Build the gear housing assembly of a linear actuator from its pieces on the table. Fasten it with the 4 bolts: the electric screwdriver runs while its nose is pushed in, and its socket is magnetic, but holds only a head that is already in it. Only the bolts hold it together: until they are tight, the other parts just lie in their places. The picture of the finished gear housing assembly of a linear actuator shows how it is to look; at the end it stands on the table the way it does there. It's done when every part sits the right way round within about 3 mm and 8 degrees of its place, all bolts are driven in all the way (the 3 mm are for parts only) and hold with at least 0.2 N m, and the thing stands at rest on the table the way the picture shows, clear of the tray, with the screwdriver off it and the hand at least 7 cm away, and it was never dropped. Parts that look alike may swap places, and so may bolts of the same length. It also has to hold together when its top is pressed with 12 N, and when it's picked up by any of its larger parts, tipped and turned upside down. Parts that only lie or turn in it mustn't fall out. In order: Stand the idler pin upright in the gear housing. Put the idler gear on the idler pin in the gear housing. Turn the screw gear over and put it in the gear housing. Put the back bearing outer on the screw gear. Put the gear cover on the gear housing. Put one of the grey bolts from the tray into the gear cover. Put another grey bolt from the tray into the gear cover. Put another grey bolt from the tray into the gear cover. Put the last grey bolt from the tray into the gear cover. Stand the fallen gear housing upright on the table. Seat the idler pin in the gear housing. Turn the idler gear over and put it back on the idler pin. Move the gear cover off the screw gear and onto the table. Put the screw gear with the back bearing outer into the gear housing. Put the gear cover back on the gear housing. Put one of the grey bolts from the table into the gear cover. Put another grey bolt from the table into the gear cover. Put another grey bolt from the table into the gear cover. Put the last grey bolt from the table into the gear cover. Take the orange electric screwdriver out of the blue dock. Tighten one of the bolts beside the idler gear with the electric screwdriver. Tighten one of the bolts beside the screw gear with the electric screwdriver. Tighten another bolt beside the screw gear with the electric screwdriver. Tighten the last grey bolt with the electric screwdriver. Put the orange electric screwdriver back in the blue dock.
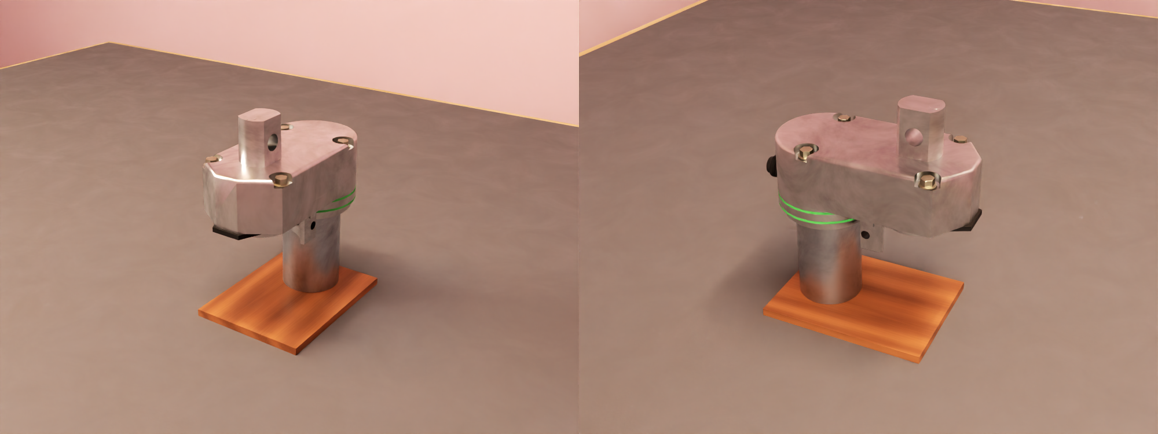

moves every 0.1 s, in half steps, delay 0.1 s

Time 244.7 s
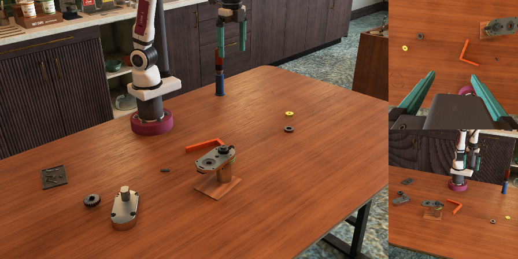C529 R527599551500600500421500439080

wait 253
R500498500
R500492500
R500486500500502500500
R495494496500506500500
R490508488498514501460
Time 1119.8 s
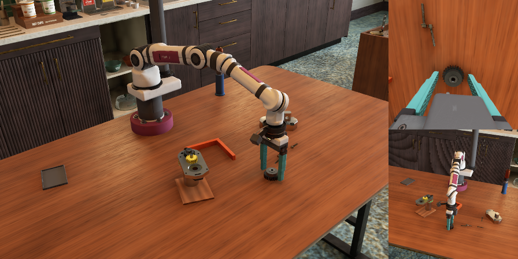C529 R553680495501600500557500418064

hold
hold
R500500500500500500460
R500500500500500500460
R500500500500500500460
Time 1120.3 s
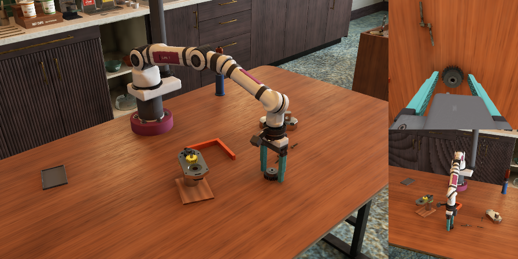C529 R553681494501600500557500418064

hold
R502500499500500500490
R502500499500500500490
R500500500500500500490
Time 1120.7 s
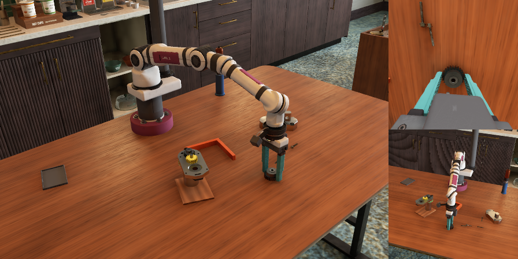C529 R553681495501600501557500418049

hold
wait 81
R500496500
R498486501
R497474499500502500500
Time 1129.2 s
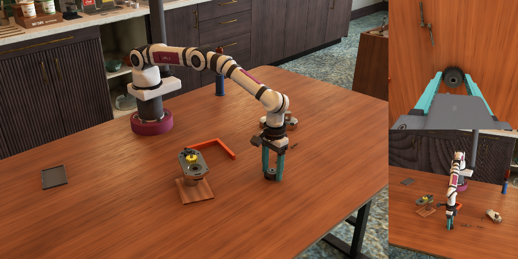C529 R553681495501600501557500418049

R494462499500504500500
R491464496500506500500
R488470496500508500500
R481476496500512500500
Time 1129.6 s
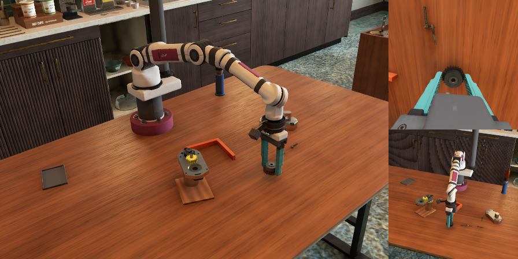C529 R552675494501600500555500416049

R471474492500518500500
R460466485501526502500
R447458476501534502500
R436452474501540502500
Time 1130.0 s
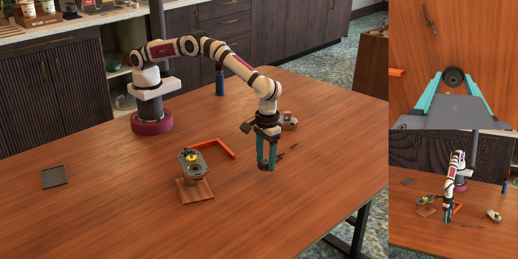C529 R546669492501600500543500410049

R427450475500544500500
R423452475501546502500
R423456475501546502500
R425460474501548502500
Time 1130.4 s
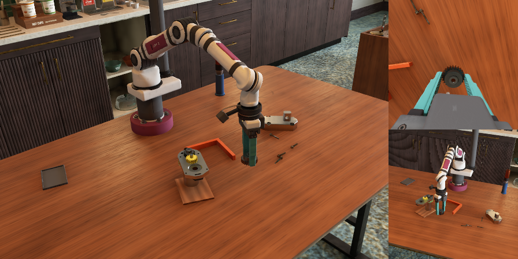C529 R534661487502600500518500402049

R425462474501548502500
R424464472501548502500
R424464472499548503500
R426468473499546503500
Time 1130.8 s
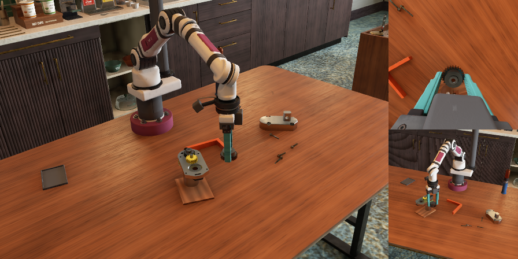C529 R516652481501600500480501402049

R427474475501544502500
R436480477501540502500
R446484482500534500500
R461490487500524500500
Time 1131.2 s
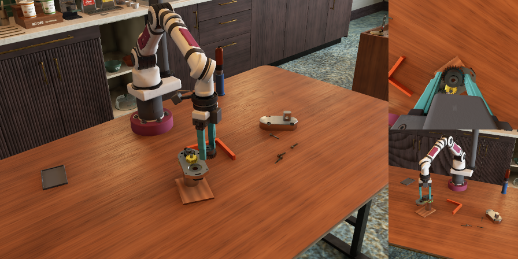C529 R502646476501600500451501413049

R473498491500516500500
R482506495499510503500
R489518497499506503500
R494524499500504500500
